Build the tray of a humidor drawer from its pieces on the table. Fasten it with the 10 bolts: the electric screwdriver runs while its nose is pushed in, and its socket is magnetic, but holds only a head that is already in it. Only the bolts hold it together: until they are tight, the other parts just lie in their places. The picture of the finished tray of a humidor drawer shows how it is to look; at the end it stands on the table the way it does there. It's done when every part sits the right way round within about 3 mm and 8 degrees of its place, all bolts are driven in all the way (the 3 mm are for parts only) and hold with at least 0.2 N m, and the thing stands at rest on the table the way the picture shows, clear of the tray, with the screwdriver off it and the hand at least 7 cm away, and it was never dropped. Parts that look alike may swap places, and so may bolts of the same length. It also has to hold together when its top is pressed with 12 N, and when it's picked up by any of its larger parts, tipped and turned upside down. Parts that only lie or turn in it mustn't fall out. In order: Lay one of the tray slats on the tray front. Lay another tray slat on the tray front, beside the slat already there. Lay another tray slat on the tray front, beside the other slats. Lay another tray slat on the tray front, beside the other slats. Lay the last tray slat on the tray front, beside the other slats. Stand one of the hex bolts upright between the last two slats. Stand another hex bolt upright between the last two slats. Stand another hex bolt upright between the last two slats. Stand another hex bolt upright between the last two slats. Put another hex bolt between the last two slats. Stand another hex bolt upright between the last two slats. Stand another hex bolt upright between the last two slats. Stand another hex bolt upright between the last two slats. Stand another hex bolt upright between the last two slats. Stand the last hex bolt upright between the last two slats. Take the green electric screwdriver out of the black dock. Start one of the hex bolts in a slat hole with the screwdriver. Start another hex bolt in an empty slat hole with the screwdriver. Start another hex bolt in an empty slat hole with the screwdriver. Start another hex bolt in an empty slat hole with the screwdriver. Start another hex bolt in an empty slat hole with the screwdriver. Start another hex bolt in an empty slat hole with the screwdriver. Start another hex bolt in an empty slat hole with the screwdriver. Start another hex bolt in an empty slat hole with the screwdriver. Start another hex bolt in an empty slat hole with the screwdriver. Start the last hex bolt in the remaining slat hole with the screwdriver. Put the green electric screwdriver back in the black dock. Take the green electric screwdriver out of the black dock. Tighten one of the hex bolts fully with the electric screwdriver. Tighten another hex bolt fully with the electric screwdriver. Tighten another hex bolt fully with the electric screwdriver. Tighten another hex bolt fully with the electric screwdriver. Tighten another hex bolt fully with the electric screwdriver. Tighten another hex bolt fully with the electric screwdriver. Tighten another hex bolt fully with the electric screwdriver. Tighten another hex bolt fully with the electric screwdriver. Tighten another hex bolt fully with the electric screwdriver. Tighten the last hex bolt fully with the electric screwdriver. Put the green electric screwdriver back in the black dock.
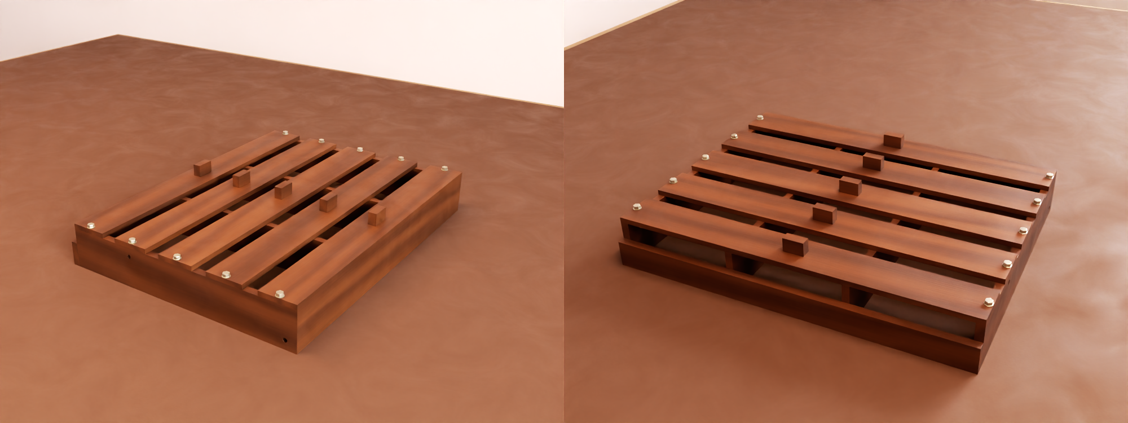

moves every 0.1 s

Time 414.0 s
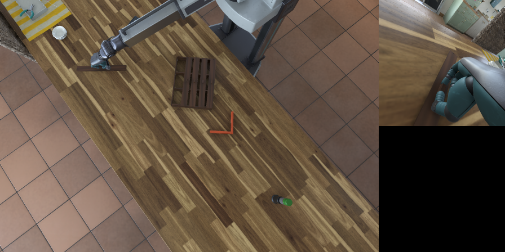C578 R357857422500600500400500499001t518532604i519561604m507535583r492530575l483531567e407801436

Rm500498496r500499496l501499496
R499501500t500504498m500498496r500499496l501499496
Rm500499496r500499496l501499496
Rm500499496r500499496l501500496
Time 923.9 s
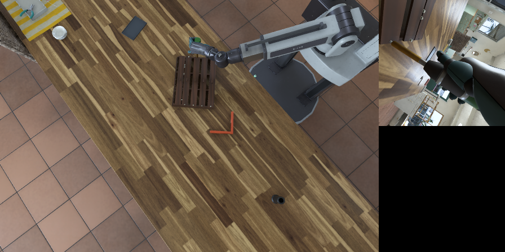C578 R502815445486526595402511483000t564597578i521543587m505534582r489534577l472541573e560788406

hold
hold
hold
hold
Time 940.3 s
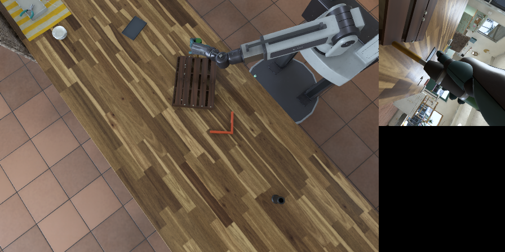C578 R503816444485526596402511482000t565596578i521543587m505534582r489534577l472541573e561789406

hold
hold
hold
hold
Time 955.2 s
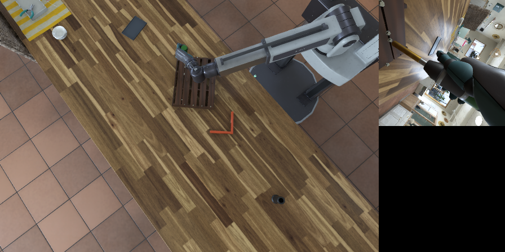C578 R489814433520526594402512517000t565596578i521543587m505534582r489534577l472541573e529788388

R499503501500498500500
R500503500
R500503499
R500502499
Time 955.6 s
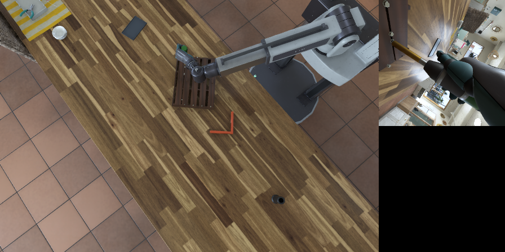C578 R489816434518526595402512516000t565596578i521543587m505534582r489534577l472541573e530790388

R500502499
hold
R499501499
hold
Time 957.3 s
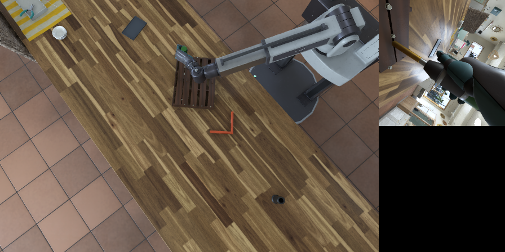C578 R488816433518526595402512516000t565596578i521543587m505534582r489534577l472541573e530791388

hold
hold
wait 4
R500500500
hold
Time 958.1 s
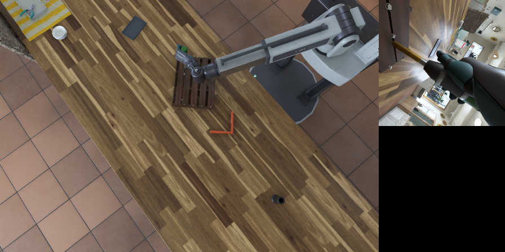C578 R488817433518526595402512516000t565596578i521543587m505534582r489534577l472541573e530791388

R500500500
hold
R500498499
R501494499
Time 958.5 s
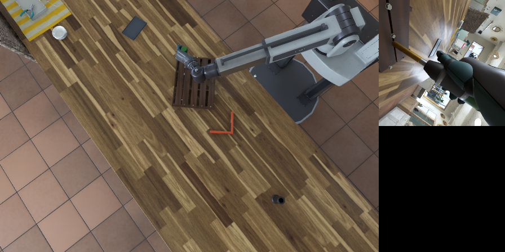C578 R489816433518526595402512516000t565596578i521543587m505534582r489534577l472541573e530791388

R501491500
R500490500
R500492500
hold
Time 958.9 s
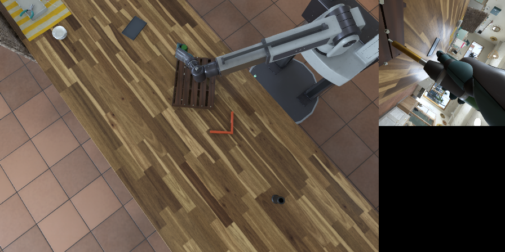C578 R489813433518526595402512516000t565596578i521543587m505534582r489534577l472541573e530788388

hold
hold
hold
hold
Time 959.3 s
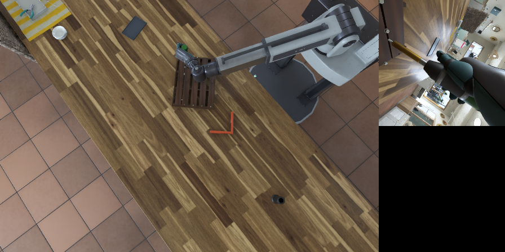C578 R489813433518526595402512516000t565596578i521543587m505534582r489534577l472541573e530788388

hold
hold
hold
hold
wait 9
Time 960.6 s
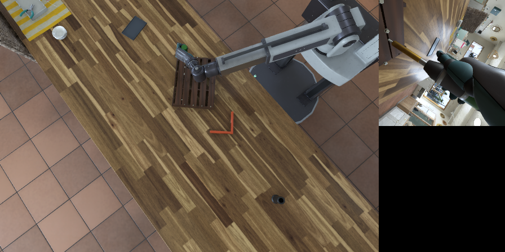C578 R489813433518526595402512516000t565596578i521543587m505534582r489534577l472541573e530788388

hold
hold
R500499500
R504496501
R509493503
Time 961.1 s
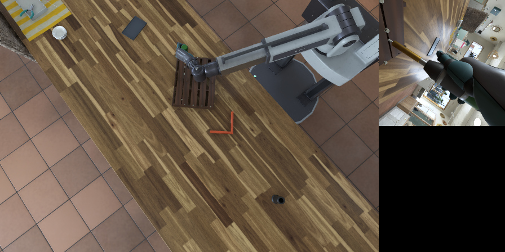C578 R489812434518526595402512516000t565596578i521543587m505534582r489534577l472541573e531787389

R518492506
R526493508
R534493511
R538494514499501500500
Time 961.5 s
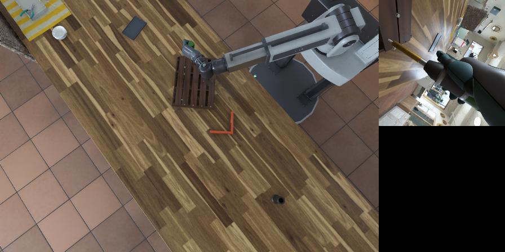C578 R500810437518526595402512515000t565596578i521543587m505534582r489534577l472541573e542784392

R540496514
R537498513500501500500
R531502511
R523506509
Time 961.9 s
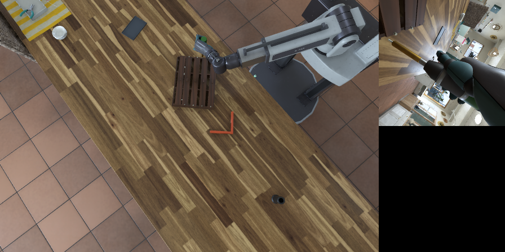C578 R516809443518526595402511516000t565596578i521543587m505534582r489534577l472541573e557783397

R512509504
R503509501
R499506499
hold
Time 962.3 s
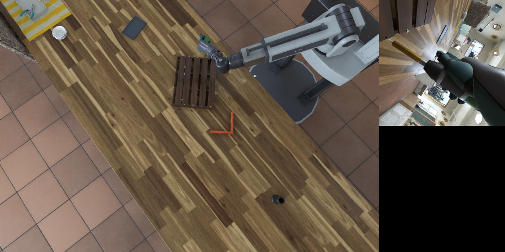C578 R519812444519526595402511516000t565596578i521543587m505534582r489534577l472541573e560786399

hold
hold
hold
hold
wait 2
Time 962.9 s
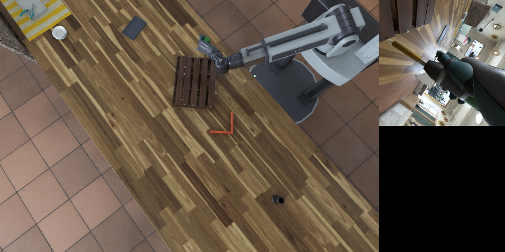C578 R519812444519526595402512516000t565596578i521543587m505534582r489534577l472541573e560786398

hold
hold
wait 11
R500501499
R500502499
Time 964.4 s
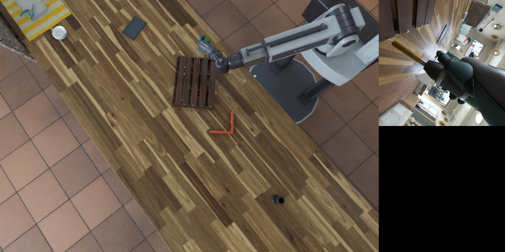C578 R519813444519526595402512516000t565596578i521543587m505534582r489534577l472541573e560786398

R500502499
R500502499
hold
R499501500
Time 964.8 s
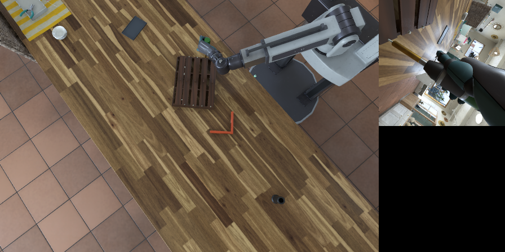C578 R519814444519526595402512516000t565596578i521543587m505534582r489534577l472541573e560787398

hold
hold
hold
hold
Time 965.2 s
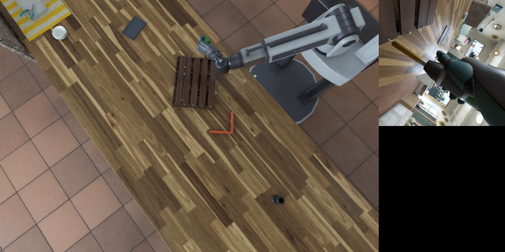C578 R519814444519526595402512516000t565596578i521543587m505534582r489534577l472541573e560787398

hold
hold
hold
hold
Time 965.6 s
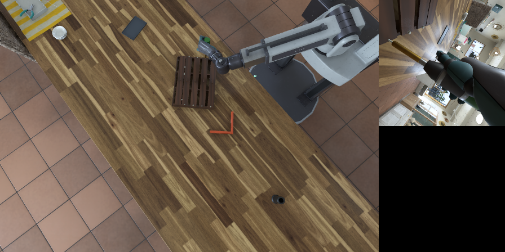C578 R519814444519526595402512516000t565596578i521543587m505534582r489534577l472541573e560787398

hold
hold
hold
hold
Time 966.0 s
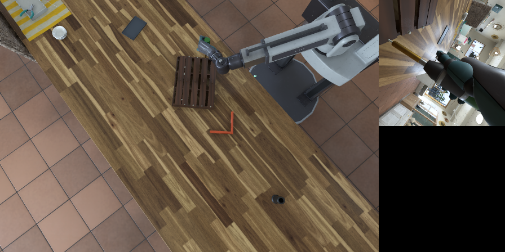C578 R519814444519526595402512516000t565596578i521543587m505534582r489534577l472541573e560787398

hold
hold
hold
hold
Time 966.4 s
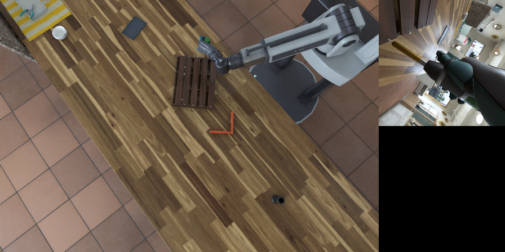C578 R519814444519526595402512516000t565596578i521543587m505534582r489534577l472541573e560787398

hold
hold
hold
hold
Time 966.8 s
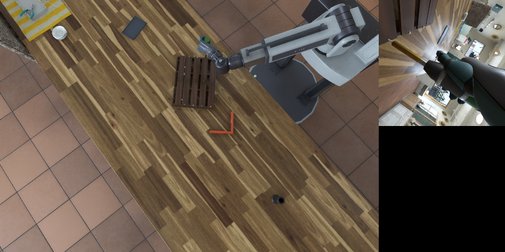C578 R519814444519526595402512516000t565596578i521543587m505534582r489534577l472541573e560787398

hold
R499499500
R499498500
hold
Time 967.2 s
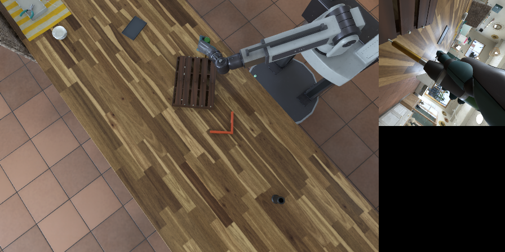C578 R519813444519526595402512516000t565596578i521543587m505534582r489534577l472541573e560787399

R500498499
hold
R499500499
R499501499
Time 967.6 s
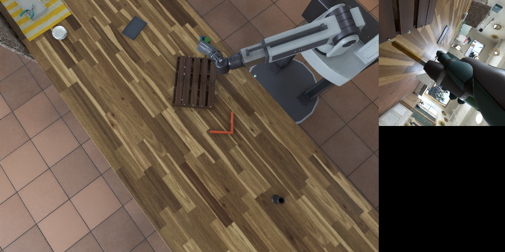C578 R519813444519526595402512516000t565596578i521543587m505534582r489534577l472541573e560787398

R499502500
R500501500
hold
hold
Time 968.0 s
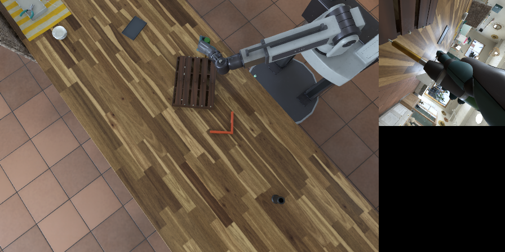C578 R519814444519526595402512516000t565596578i521543587m505534582r489534577l472541573e560787398

hold
hold
hold
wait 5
R500501499
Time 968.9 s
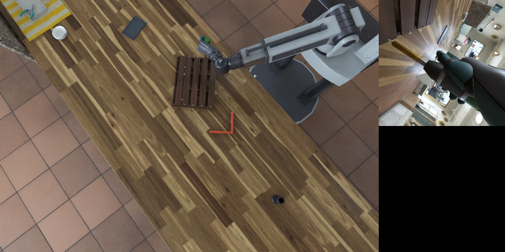C578 R519814444519526595402512516000t565596578i521543587m505534582r489534577l472541573e560787398

hold
hold
hold
hold
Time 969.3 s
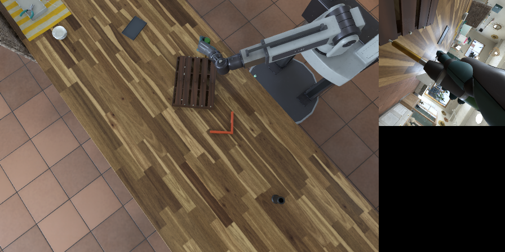C578 R519814444519526595402512516000t565596578i521543587m505534582r489534577l472541573e560788398

hold
hold
hold
hold
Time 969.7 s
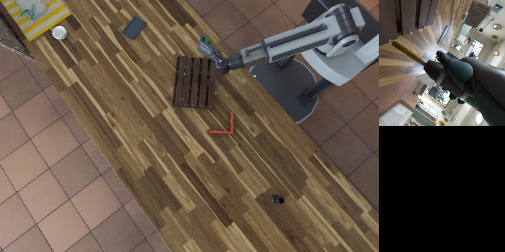C578 R519814444519526595402512516000t565596578i521543587m505534582r489534577l472541573e560788398

hold
hold
hold
hold
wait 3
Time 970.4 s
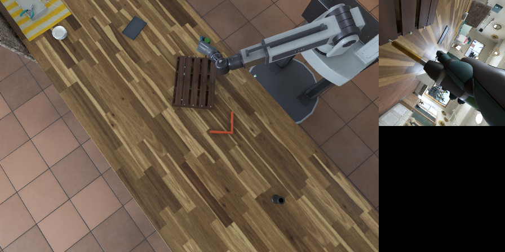C578 R519814444519526595402512516000t565596578i521543587m505534582r489534577l472541573e560788398

hold
hold
hold
hold
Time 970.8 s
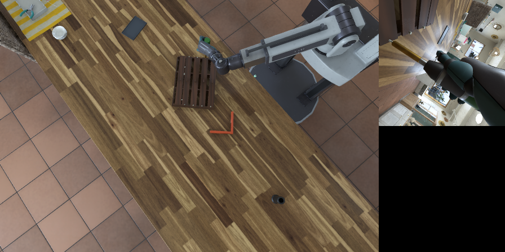C578 R519814444519526595402512516000t565596578i521543587m505534582r489534577l472541573e560788398

hold
hold
hold
hold
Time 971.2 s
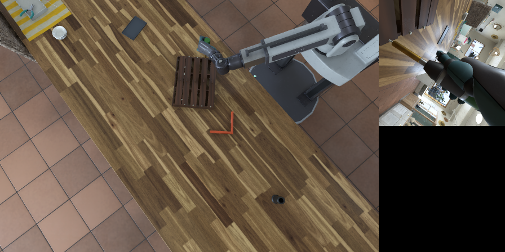C578 R519814444519526595402512516000t565596578i521543587m505534582r489534577l472541573e560788398

hold
hold
hold
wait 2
R502500500
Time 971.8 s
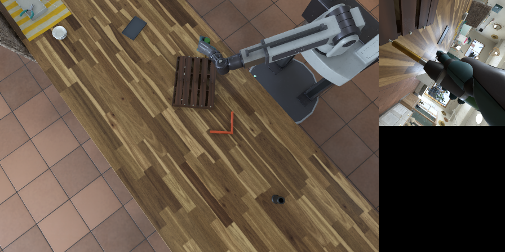C578 R519814444519526595402512516000t565596578i521543587m505534582r489534577l472541573e560788398

hold
R501501499
R500502499
R499502499
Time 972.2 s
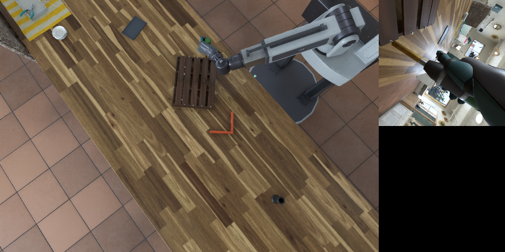C578 R520815444519526595402512516000t565596578i521543587m505534582r489534577l472541573e561788398

hold
hold
R500500500
hold
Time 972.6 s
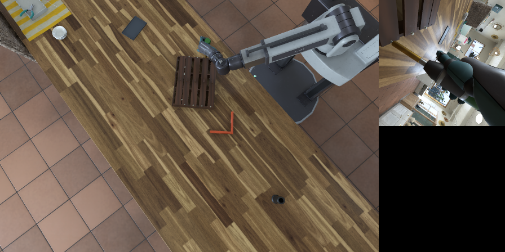C578 R520815444519526595402512516000t565596578i521543587m505534582r489534577l472541573e560788398

hold
hold
hold
hold
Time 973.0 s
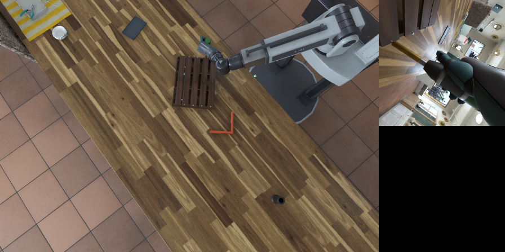C578 R520815444519526595402512516000t565596578i521543587m505534582r489534577l472541573e561788398

hold
hold
hold
hold
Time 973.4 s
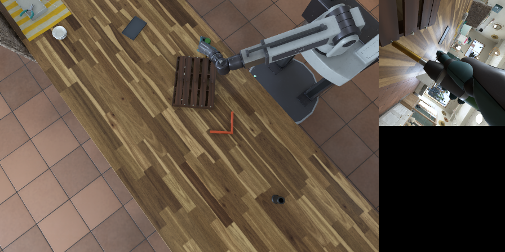C578 R520815444519526595402512516000t565596578i521543587m505534582r489534577l472541573e561788398

hold
hold
hold
hold
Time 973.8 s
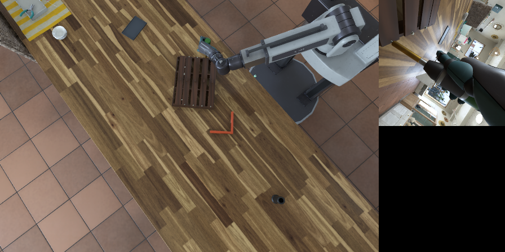C578 R520815444519526595402512516000t565596578i521543587m505534582r489534577l472541573e561788398

hold
hold
hold
hold
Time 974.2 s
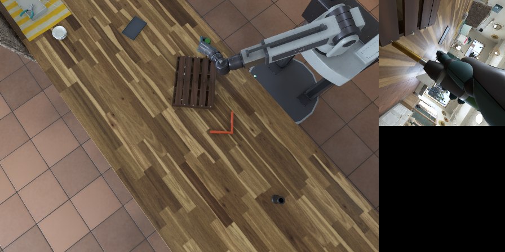C578 R520815444519526595402512516000t565596578i521543587m505534582r489534577l472541573e561788398

hold
hold
R499501500
R499502500
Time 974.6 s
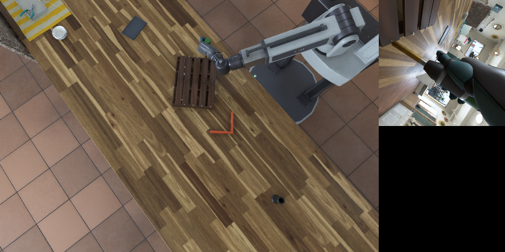C578 R520815444519526595402512516000t565596578i521543587m505534582r489534577l472541573e560789398

R499503500
R499505501
hold
R500503501
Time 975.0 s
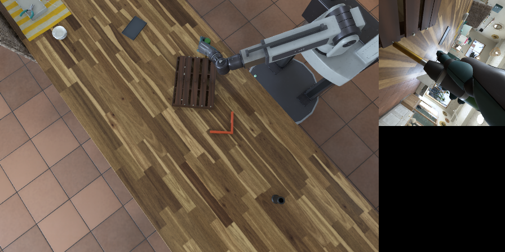C578 R520816444519527594402512516000t565596578i521543587m505534582r489534577l472541573e560789399

R499502501
R498502500
hold
R500503498
